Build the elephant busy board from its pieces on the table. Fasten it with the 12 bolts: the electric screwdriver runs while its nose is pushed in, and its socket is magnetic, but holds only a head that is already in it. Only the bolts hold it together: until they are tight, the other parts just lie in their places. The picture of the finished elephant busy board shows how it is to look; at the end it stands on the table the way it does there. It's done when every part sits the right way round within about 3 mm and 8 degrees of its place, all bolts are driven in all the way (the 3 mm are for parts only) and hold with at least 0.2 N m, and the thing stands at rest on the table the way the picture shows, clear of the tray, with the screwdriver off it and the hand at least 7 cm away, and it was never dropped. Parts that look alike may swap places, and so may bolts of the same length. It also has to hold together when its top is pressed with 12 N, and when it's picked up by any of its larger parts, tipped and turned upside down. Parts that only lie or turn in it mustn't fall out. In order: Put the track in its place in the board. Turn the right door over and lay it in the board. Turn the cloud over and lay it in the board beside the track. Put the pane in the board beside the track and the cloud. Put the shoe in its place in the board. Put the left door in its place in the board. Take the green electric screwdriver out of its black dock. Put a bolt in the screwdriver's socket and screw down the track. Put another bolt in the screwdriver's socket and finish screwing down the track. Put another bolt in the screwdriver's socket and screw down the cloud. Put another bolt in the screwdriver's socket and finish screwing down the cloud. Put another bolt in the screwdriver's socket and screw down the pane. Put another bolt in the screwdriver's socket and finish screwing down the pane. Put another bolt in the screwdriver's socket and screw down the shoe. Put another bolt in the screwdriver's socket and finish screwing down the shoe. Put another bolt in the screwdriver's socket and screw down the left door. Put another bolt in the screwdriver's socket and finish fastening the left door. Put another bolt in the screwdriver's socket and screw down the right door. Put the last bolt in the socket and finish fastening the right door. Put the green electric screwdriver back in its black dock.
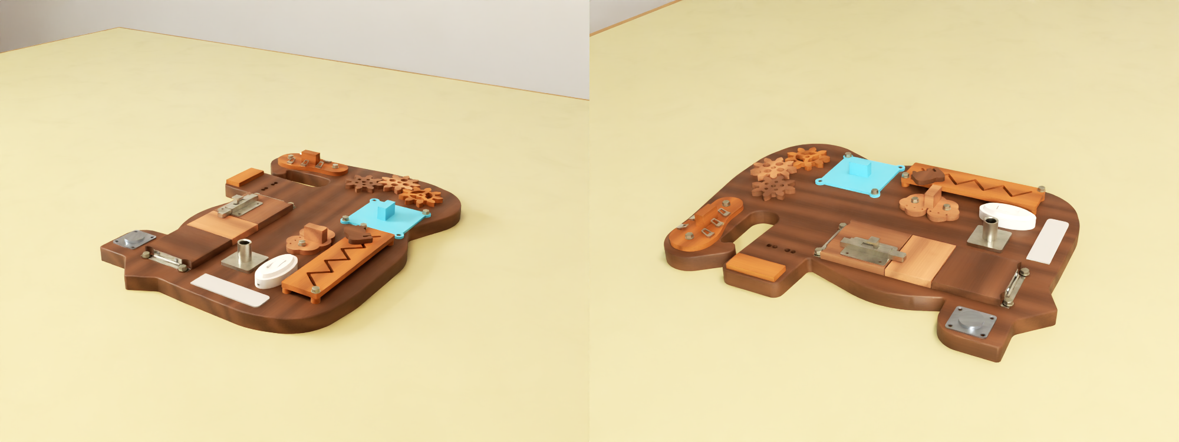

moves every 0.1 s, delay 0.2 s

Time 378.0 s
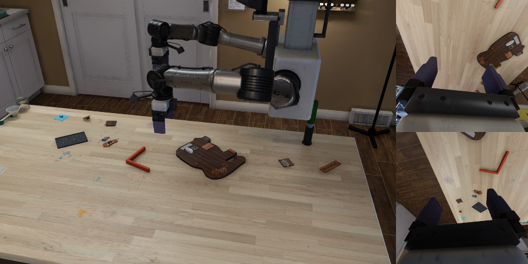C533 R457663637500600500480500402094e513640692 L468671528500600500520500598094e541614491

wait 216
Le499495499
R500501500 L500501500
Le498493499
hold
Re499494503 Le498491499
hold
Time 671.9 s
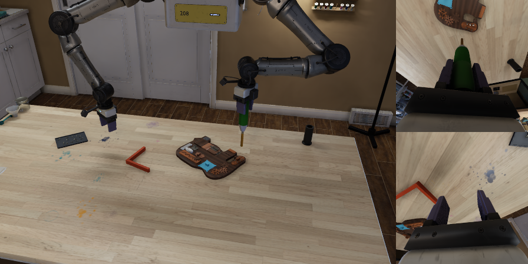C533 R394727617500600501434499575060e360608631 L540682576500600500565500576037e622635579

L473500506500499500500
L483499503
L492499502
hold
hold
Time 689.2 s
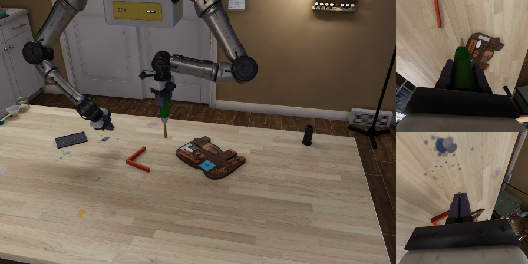C533 R397734622540583539535447577002e325646639 L463682592499600500564500577037e545645591

R528501488517529506500
R528501488518529506500
R527500487519528506500
R527500487520528506500
R527502487520527506500
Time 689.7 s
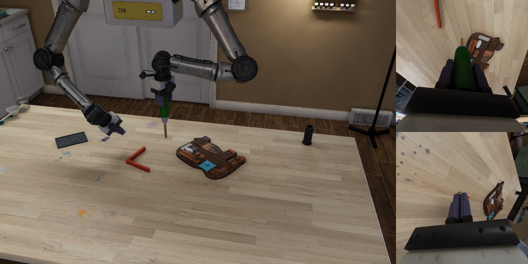C533 R411734616553576539572436527002e335653639 L463682592499600500564500577037e545645591

R527504487521527506500
R528507486521526506500e526510493
R528509487522525505500
R528509487523525505500
R528509488524524506500
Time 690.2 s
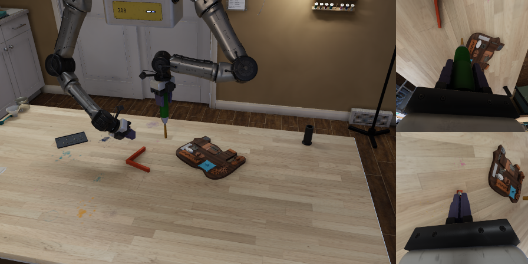C533 R426737610563567538577446466002e348659636 L463682592499600500564500577037e545644591

R528509487525523506500
R529510485525523505500
R529511486525522505500
R528511488525520505500
R524510489523518504500
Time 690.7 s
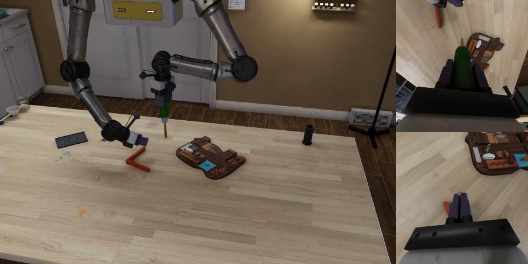C533 R441742603574557536555480419002e367663632 L463682592499600500564500577037e545644591

R518508490518514503500
R512505493512509503500
R508503495507505502500
hold
R501500500501501500500
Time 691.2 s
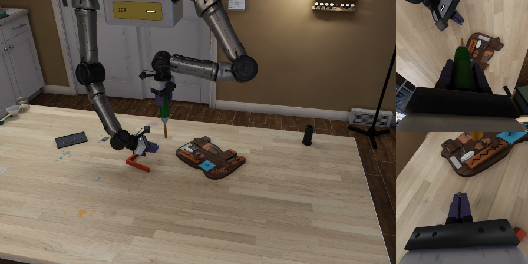C533 R451746598579550535533513406002e381663627 L463682592499600500564500577037e545644591

hold
hold
hold
hold
hold
hold
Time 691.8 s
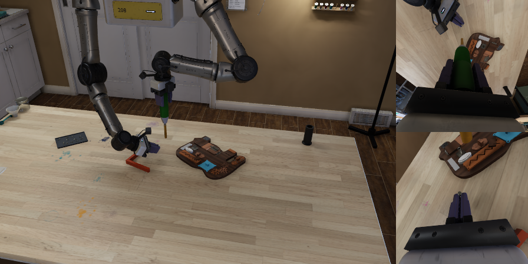C533 R452746598580549534531515406002e382663627 L463682592499600500564501577037e545644591

hold
L499500501
L496503505
L492507509
L487511512
L485513511
L484513510
L486510506
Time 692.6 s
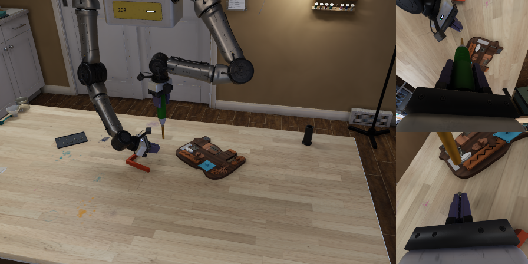C533 R452746598580549535532515406002e382663627 L458687597499600500564501577037e540649593

L490505503
L494502500
hold
hold
hold
